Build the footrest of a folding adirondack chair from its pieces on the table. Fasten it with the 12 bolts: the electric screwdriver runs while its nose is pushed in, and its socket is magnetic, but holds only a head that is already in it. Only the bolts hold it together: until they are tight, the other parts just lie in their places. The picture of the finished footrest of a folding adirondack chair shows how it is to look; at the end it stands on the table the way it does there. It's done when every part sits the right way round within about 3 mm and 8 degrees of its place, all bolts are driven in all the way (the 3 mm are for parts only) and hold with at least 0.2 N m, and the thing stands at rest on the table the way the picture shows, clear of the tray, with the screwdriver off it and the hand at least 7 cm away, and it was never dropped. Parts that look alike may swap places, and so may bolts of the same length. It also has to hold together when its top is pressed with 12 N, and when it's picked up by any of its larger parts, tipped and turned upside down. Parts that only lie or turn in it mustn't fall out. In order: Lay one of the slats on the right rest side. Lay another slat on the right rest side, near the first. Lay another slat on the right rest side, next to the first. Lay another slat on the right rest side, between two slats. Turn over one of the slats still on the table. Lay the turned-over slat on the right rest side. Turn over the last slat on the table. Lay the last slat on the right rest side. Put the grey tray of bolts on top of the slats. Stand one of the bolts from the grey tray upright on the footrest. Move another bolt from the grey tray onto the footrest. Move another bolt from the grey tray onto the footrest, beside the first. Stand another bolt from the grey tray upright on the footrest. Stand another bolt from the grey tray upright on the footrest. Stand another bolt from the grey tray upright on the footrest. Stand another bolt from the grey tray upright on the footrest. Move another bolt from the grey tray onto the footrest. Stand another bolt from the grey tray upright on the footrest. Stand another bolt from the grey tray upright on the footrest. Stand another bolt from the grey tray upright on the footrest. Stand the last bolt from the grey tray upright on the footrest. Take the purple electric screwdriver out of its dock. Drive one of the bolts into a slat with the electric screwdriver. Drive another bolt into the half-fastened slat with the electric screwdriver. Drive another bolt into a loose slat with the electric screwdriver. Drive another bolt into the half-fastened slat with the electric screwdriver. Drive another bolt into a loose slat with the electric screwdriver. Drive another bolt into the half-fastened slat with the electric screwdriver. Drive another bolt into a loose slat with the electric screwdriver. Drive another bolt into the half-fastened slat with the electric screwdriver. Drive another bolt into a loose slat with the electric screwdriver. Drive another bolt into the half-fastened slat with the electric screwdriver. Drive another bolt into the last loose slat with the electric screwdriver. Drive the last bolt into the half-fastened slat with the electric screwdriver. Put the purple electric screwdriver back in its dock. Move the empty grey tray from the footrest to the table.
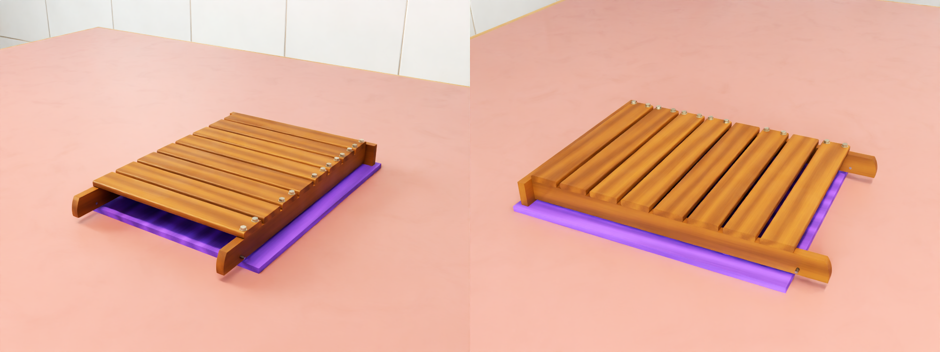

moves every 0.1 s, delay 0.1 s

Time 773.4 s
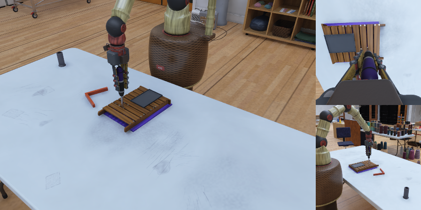C536 R456667523500600498434498425029e495528595

hold
hold
hold
hold
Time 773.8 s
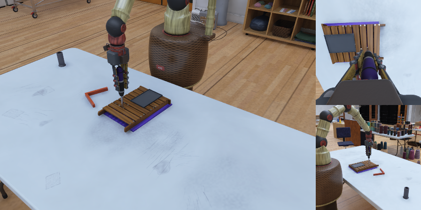C536 R456667523500600498434498425029e495528595

hold
hold
hold
hold
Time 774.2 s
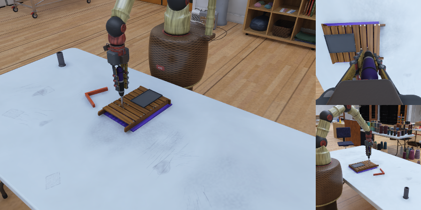C536 R456667523500600498434498425029e495528595

hold
hold
R500501502
R501499503
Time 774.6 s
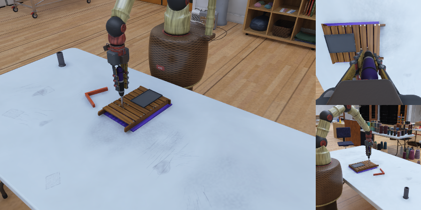C536 R456667523500600498434498425029e495528595

R501497503
R501496503
R500495503
R500494502
